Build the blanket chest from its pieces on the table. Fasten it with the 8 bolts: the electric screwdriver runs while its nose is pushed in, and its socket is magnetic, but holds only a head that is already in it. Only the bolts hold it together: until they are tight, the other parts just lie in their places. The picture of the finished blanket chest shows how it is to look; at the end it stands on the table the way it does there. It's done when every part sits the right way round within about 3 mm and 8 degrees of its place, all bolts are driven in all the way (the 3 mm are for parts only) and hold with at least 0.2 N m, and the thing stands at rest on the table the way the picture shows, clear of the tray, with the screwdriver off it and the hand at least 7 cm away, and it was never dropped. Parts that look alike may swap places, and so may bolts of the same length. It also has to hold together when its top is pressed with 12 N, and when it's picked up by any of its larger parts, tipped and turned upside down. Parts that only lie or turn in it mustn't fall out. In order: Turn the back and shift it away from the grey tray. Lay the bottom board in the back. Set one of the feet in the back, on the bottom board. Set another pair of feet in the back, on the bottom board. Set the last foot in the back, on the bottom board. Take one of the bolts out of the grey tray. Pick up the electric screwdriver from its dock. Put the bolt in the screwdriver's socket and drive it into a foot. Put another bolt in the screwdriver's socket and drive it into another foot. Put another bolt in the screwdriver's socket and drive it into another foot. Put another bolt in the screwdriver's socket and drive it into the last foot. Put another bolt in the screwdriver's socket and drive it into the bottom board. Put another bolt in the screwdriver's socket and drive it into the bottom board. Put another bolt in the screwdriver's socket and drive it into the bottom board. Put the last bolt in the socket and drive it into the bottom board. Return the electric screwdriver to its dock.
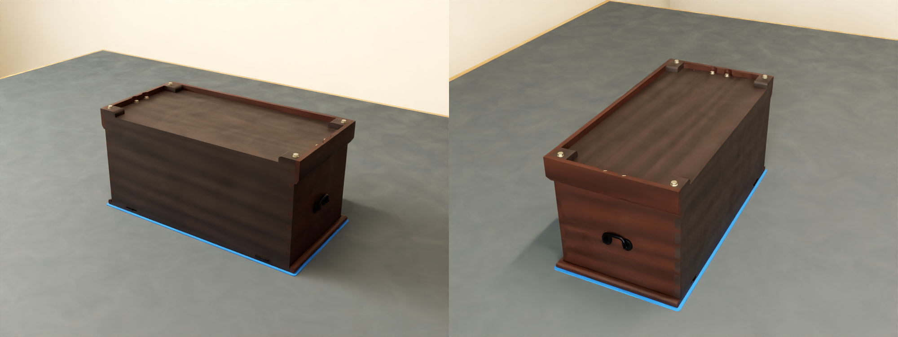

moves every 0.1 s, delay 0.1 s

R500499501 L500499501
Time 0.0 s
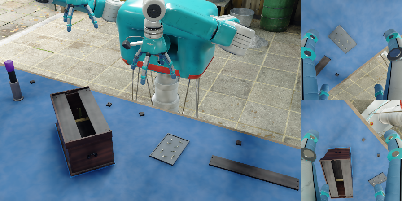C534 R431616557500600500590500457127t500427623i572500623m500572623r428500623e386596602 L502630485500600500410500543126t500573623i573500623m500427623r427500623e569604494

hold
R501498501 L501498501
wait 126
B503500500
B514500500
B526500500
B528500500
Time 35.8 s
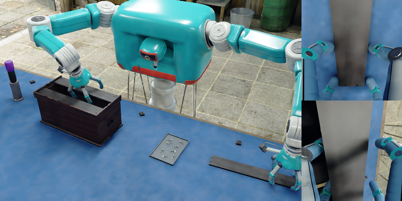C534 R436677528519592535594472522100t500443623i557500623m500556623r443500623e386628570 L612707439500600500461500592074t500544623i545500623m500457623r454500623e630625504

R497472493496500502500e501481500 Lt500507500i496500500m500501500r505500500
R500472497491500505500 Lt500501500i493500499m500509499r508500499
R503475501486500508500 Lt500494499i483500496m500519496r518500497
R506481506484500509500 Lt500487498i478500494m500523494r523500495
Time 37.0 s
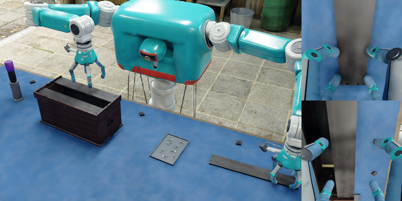C534 R438662529500600500596500527100t500443623i557500623m500556623r443500623e383613576 L612706439499600500461500592063t500540623i535500623m500464623r459500623e630625504

Rt500499500i502500500m500501500r498500500
Rt500496501i511500499m500505501r492500499
Rt500490501i525500495m500510501r475500494
Rt500489501i532500490m500514501r469500490
Rt500490500i525500490m500512500r471500488
Rt500493499i515500491m500507499
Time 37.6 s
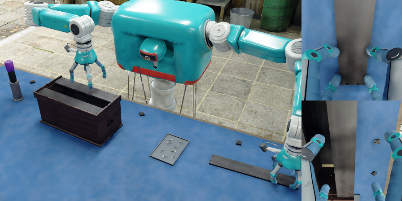C534 R438662529500600500596500528118t500435624i578500620m500566624r424500620e383613576 L612706439499600500461500592063t500540622i535500623m500464623r459500623e630625504

Ri509500494
Ri506500495r495500496
hold
Ri502500498
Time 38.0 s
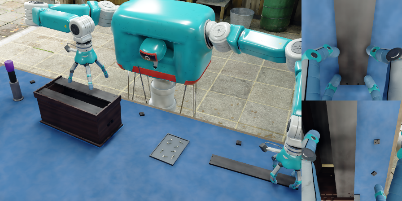C534 R438662529500600500596500528127t500428623i594500610m500572623r406500611e383613576 L612706439499600500461500592063t500540622i535500623m500464623r459500623e630625504

hold
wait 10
Rt500501500m500499500
R501495501500502500500t500509500m500490500 L501501501
R502491502500505500500t500512500m500488500 L501500501
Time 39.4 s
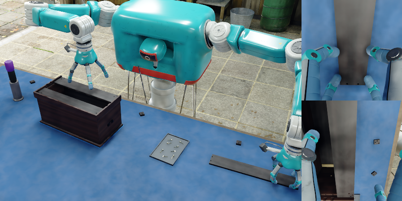C534 R438662529500600500596500526127t500430624i596500609m500570623r404500609e383613576 L612706439499600500461500592063t500540622i535500623m500464623r459500623e630625504

R503485504500511500500t500511500m500488500 L500497501
R504481506500518500500t500508500m500489500 L500493501
R506481509500525500500t500506500m500489500 L498487502
R508485511500532501500t500505500m500488500e503483504 L495481503
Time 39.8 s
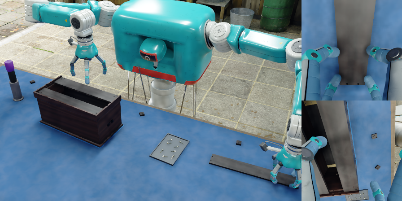C534 R440656531500600500600500506103t500441624i596500609m500557623r404500609e384610577 L612705439500600500461500592063t500540623i535500623m500464623r459500623e630624504

R509491512500536501500t500505500m500489500 L488477505
R510497512500538500500t500506499m500488497 L481474508500501500500
R509503512500538499500t500508499m500488494 L473471511
R509507513500538500500t500508500m500488491 L466471514499501501500
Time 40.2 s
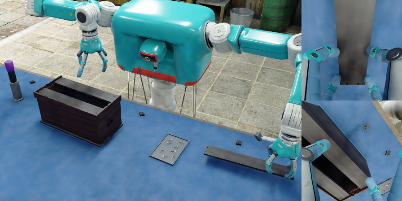C534 R444654537500600500585500447079t500450623i596500609m500541621r404500609e385604578 L604693443500600500462500593063t500540623i535500623m500464623r459500623e632619507

R509510512500539500500t500508499m500487490 L461472516
R509514512500539500500t500508498m500489493 L459474517
R509519512500538500500t500509494m500489496e502498498 L456476518499501500500
R510522512500538500500t500511492m500492499 L455478518
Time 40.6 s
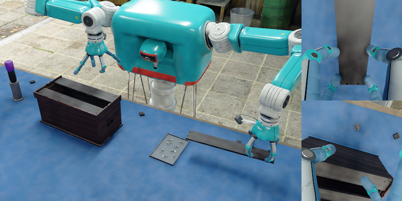C534 R447660541499600500548501412058t500458622i596500609m500529612r404500609e385603578 L588684449499600498463501593063t500540623i535500623m500464623r459500623e632616507

R510527512500538500500t500512490 L455479518499501501500e490495490
R509533512500537500500t500511493 L455480518
R508538512499535500500t500508496 L454481518500501501500
R508543511499531499500t500506499 L453482518500501501500
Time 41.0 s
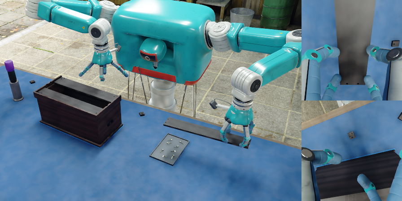C534 R452676547499600500487500401036t500473611i596500609m500522612r404500609e387607573 L566674458499600497465503593063t500540623i535500623m500464623r459500623e626615502

R506544508500525499500t500505500 L453482518499501500500
R504543506500518500500t500494502i500500501m500496498 L453483519499501500500
R503537504500511500500t500502500i501500500m500499500 L454484519499501501500
R502528502500506500500 L454485519499501501500e468498481
